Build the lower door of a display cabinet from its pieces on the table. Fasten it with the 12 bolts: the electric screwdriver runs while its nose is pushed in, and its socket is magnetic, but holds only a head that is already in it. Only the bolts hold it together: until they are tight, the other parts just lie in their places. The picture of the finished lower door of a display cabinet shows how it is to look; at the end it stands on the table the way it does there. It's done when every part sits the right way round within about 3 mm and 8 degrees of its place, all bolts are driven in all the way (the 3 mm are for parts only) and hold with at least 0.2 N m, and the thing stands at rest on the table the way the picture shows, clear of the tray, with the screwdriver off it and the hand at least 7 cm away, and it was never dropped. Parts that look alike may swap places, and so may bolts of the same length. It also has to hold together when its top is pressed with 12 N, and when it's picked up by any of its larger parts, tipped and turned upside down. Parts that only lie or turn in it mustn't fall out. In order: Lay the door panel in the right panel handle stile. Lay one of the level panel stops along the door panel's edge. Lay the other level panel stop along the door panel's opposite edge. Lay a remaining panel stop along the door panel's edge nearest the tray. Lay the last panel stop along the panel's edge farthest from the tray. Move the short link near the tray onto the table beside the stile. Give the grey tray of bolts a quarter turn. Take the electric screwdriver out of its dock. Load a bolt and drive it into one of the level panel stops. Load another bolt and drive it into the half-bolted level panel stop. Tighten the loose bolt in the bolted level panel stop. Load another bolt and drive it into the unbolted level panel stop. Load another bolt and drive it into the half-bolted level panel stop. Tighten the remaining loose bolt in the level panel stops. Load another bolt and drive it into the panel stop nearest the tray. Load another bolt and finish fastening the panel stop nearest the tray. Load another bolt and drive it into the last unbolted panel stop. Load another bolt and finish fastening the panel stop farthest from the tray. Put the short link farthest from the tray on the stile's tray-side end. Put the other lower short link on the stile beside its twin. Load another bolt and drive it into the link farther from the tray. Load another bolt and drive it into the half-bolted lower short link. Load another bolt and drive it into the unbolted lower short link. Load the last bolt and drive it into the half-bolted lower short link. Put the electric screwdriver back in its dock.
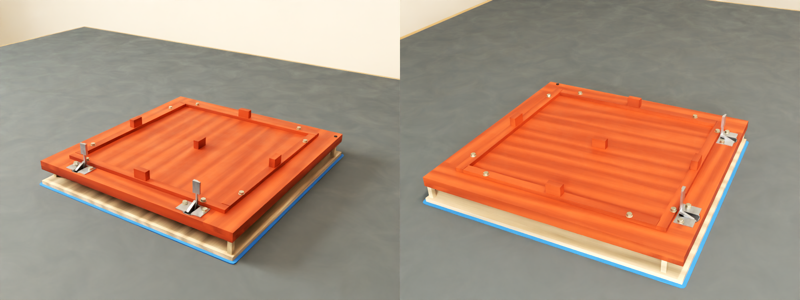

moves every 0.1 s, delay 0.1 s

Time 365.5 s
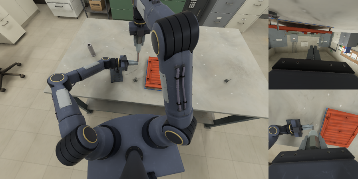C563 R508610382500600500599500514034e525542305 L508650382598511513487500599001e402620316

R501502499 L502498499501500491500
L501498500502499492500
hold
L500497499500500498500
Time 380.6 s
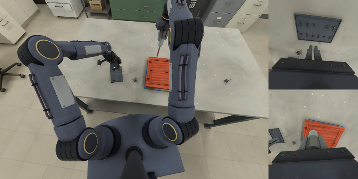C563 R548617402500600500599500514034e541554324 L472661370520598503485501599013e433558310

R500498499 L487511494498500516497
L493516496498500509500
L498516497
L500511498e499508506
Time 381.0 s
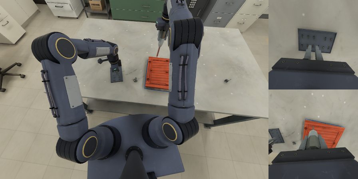C563 R548617402500600500599500514034e541555324 L467667368499600500484500599009e440559312

hold
hold
hold
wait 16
R501501497
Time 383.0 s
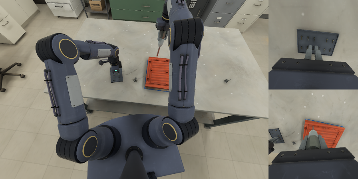C563 R548617402500600500599500514034e541555324 L467668368499600500484500599009e440560313

R504506496e497501500
R504509496
R502510497
R501508498
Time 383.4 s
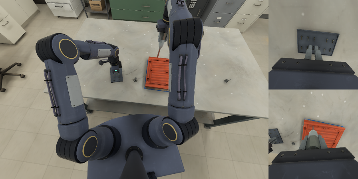C563 R549620402500600500599500514034e541554323 L467668368499600500484500599009e440560313

R500504498
R499501498
R499500499
R499501499
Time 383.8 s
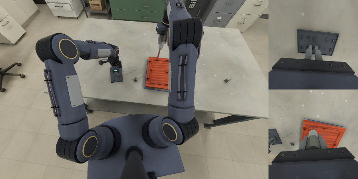C563 R549622402500600501599500514034e540554324 L467668368499600500484500599009e440560313

hold
hold
hold
hold
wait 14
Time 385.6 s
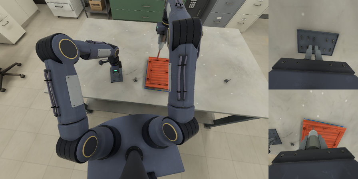C563 R549622402501600500599499514034e540554324 L467668368499600500484500599009e440560313

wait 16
R500500499 L499501499
R500498499 L499506499
R499497499 L500510499
R497497499 L500510499
R496498499 L500506499501501500490
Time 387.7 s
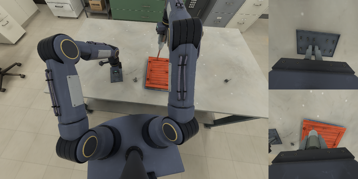C563 R549622402500600500599500514034e540554324 L467672368499600499484500599009e440562314

R497499498 L500502499
R499499499 L500501499500500500500
R500498501
hold
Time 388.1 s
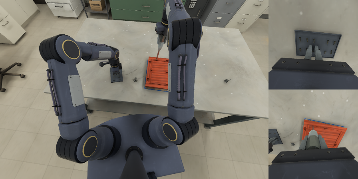C563 R548623402500600500599500514034e540555324 L467672368499600500485500599003e440562314

R498498499
R497498497
R499498496
R501498496
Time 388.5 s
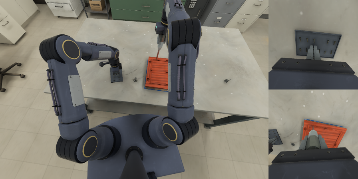C563 R548623402500600500599499514034e540554324 L467672368499600500485500599001e440562314

R502498498
R502498499
R501498501
R500498501
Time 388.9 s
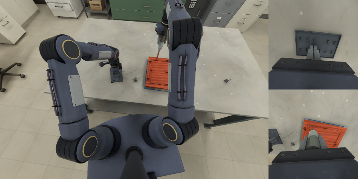C563 R549623402500600500599500514034e540554324 L467672368499600500485500599001e440562314

R498498500
R497498499
R498498498
R499498497
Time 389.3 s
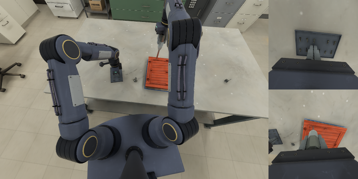C563 R548623402500600500599500514034e540555324 L467672368499600500485500599001e440562314

R500499498
R501500499
hold
hold
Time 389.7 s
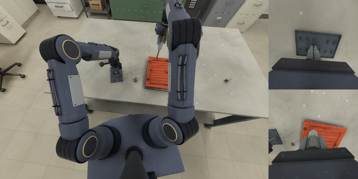C563 R548623402500600500599500514034e540554324 L467672368499600500485500599001e440562314

hold
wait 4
R499499499
R499500500
R499501500
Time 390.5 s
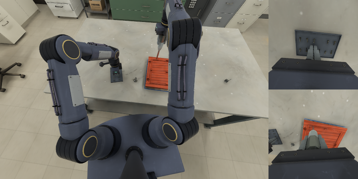C563 R548624402500600500599500514034e540555324 L467672368499600500485500599001e440562314

hold
R501498499
R501498498
R501498497
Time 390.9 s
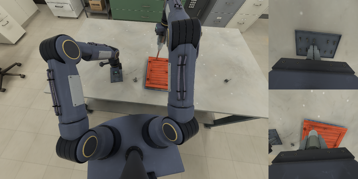C563 R549624402500600500599500514034e540555324 L467672368499600500485500599001e440562314

R499498497
R498498497500500499500
R498498498
R499498500
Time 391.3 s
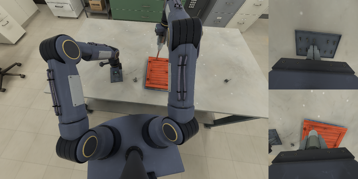C563 R548624401501600501599499514034e540554323 L467672368499600500485500599001e440562314

R500499501
hold
hold
R500498498
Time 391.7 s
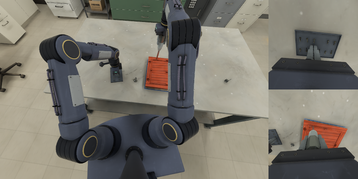C563 R548624402501600500599499514034e540555324 L467672368499600500485500599001e440562314

hold
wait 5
L500500499
R500499499 L500492499
R500501499 L500481499
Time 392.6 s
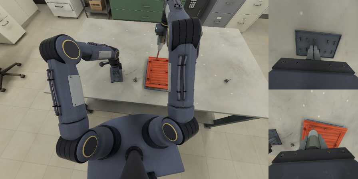C563 R548624402500600501599499514034e540555324 L467672368499600500485500599001e440562314

R500502498 L505474501501500495500
R500504498 L512472503501500489500
R500504499 L521480506502500481500
R500504500 L531489509504501473500
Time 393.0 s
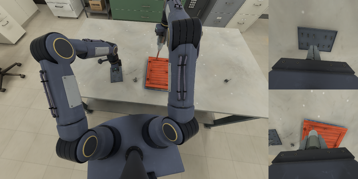C563 R548625402500600501599500514034e540555324 L471662369510599501485500599001e434558311

L535493510505500468500
R501504499 L535492510505500466500e452532506
R501503498 L535490511505500466500
R500503497 L534488512505500466500
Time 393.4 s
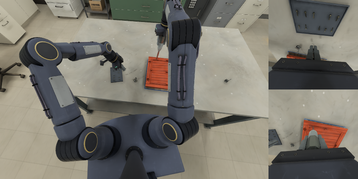C563 R549625402500600501599500514034e540555324 L486658374554584507486501599001e416571313

R499503498 L533488511505500466500
L532488511505500466500
R499504499 L530488510505500468500
R500503500 L527489509505499471500e486573504
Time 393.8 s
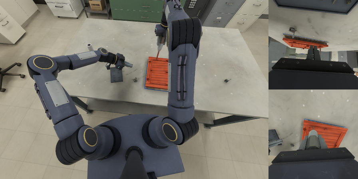C563 R548625402501600501599499514034e540554324 L500653379587548511487501599001e403597316

R501503500 L520491507504499477500
L513494505503499484500
L507496502501500491500
R500503498 L503499500
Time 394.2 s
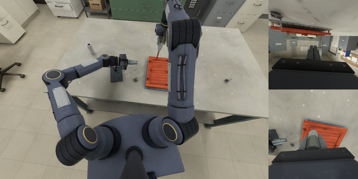C563 R548625402500600500599500514034e540555324 L508649382597519514486500599001e402614317

R500501498
R500499499
R500498499
R500498499
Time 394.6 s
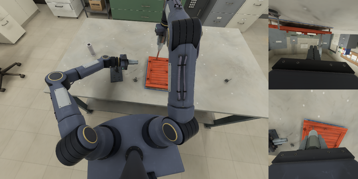C563 R548624402501600500599499514034e540555324 L508649382597519513486501599001e402615317

hold
R500498498
hold
hold
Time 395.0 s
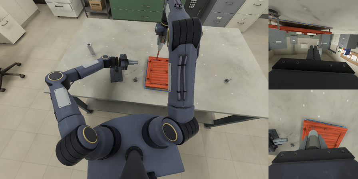C563 R548624401501600501599499514034e540554323 L508649382597519513486501599001e402615316

R500498499
hold
hold
hold
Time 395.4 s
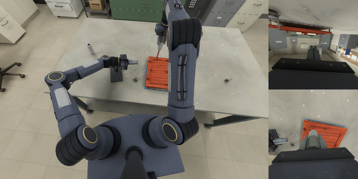C563 R548624402501600501599499514034e540554324 L508649382597519513486501599001e402615316

hold
hold
hold
hold
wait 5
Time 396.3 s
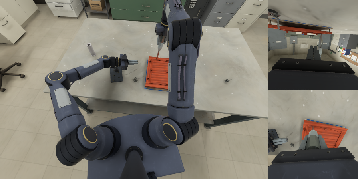C563 R548624402501600501599499514034e540554324 L508649382597519513486501599001e402615316

hold
hold
hold
hold
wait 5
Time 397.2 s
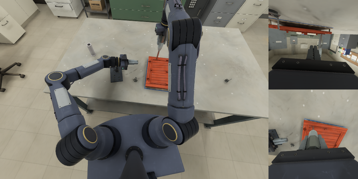C563 R548624402501600501599499514034e540554324 L508649382597519513486501599001e402615316

hold
hold
hold
hold
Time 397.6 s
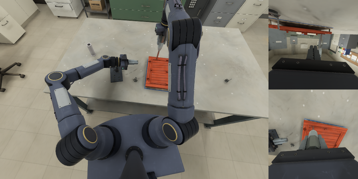C563 R548624402501600501599499514034e540554324 L508649382597519513486501599001e402615316

hold
hold
R500495499
R500487498
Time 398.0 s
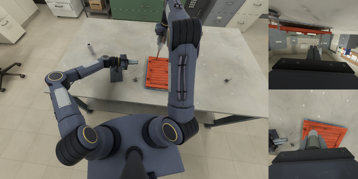C563 R548623401501600500599499514034e540554324 L508649382597519513486501599001e402615316

R500476498
R500467499
R498463498
R493461496
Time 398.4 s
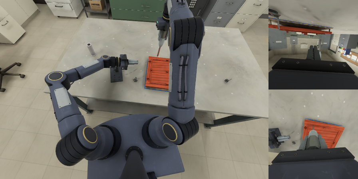C563 R548611401501600500599499514034e541553323 L508649382597519513486501599001e402615316

R484467492
R473478486
R463487481e481485485
R457492479
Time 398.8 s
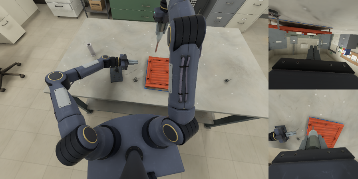C563 R535602395501600501599499514034e537549318 L508649382597519513486501599001e402615316

R454494478
R456496479
R458496479
R461496480
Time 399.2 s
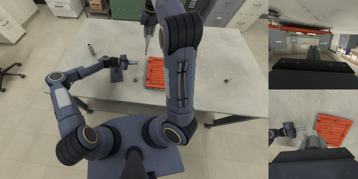C563 R516601387501600501599499514034e529544309 L508650382597519513486501599001e402615317

R467495483
R475496487
R484497492
R493498496
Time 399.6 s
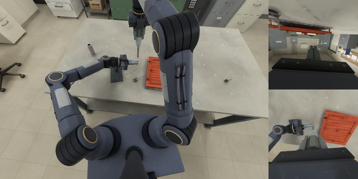C563 R506600382501600501599499514034e525543306 L508650382597519513486501599001e402615317

hold
hold
hold
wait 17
R502502498
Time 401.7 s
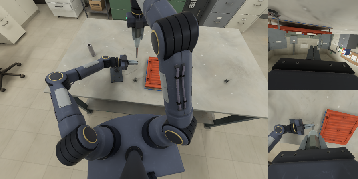C563 R506600382500600500599499514034e525543306 L508650382597519513486501599001e402615317

R506510497
R507516497
R505515498
R502511498
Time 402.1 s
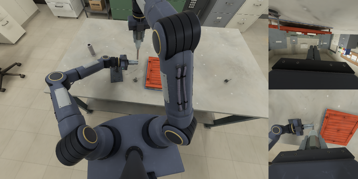C563 R508606382500600500599500514034e526542305 L508650382597519513486501599001e402615317

R501506497 L500498499
R501502498
R502500500
hold
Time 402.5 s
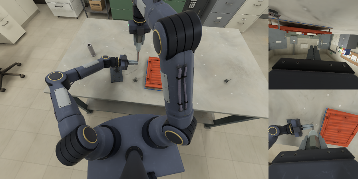C563 R508608381500600500599500514034e526542305 L508650382597519513486501599001e402615317

R500501500
R499501499
R500503499
R501504498
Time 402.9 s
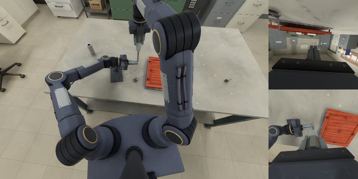C563 R508609382500600500599500514034e526542305 L508650382597519514486501599001e402615317

R501505498
R500505499e495503501 L501497498501500497500
R500504499 L501497499501500494500
R500503499 L501497499501500492500
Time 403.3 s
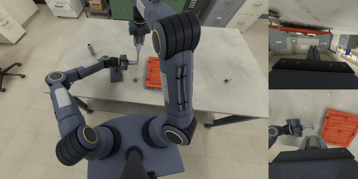C563 R508610382500600500599500514034e525542305 L508650382598517514486500599002e402618316

L502497499501500492500
R500502499 L502497499502500491500
R500502499 L501496499502500491500
L501497499501500493500
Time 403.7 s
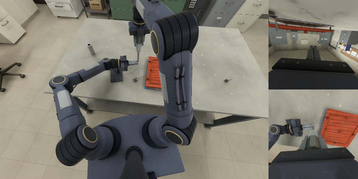C563 R508610382501600500599499514034e525542305 L509650382599506514486500599002e402626315

hold
hold
R500500499
R500499499
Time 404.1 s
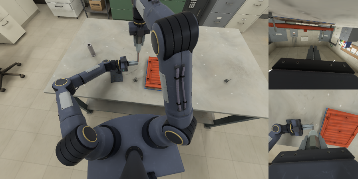C563 R508610382501600500599499514034e525542305 L509649382599502514486500599002e402628315

R500498499
R500498499
hold
hold
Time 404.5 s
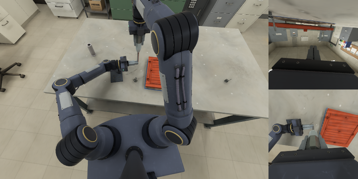C563 R508609382501600500599499514034e525542305 L509649382599501514486500599001e402628315

hold
hold
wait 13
R501499499
R501498499 L501499499500500499514
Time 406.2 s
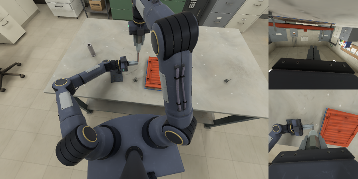C563 R508609382501600500599499514034e525542305 L509649382599501514486500599001e402628315

L501499499500500499506
L500499499
hold
hold
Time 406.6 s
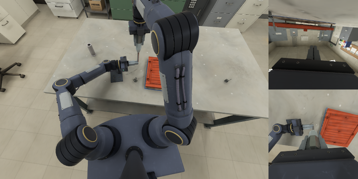C563 R508609382501600500599499514034e525542305 L509649382599500514486501599005e402628315

R500498498
hold
hold
hold
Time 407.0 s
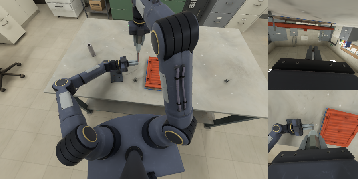C563 R508609382501600500599499514034e525542305 L509649382599500514486501599006e402628315

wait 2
R500496499
R500494499
R501490499
R503487499
R506488500
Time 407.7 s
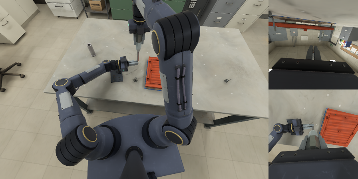C563 R508606382500600500599499514034e525542305 L509649382599500514486501599004e403628315

R509490500
R511493501
R511496501
R507498500
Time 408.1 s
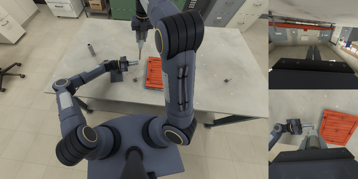C563 R513604382500600500599500514034e528541305 L509649382599500514486501599004e402628315

R503498499
hold
hold
hold
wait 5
